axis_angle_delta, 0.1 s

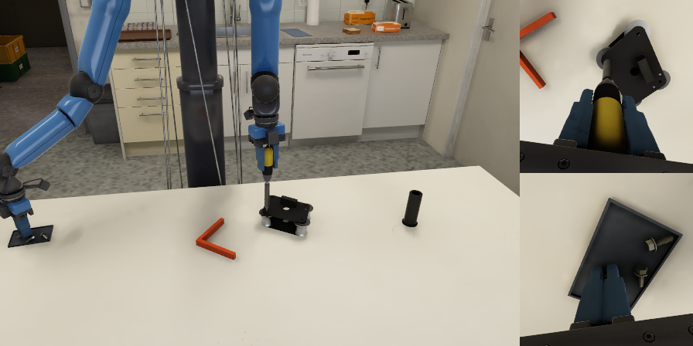R 356 -559 16, 0 0 -100, 74 67 0, 5. L 405 171 215, 8 2 -100, -26 97 0, 31. Base. Camera 1479 -25 802, -86 14 -49, 16 99 1

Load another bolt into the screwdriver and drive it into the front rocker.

right position: 0.0 0.0 0.0; gripper: 0.0
left position: 0.0 0.0 -0.5; rotation: -0.75 -0.63 0.20 0.1; gripper: 0.0
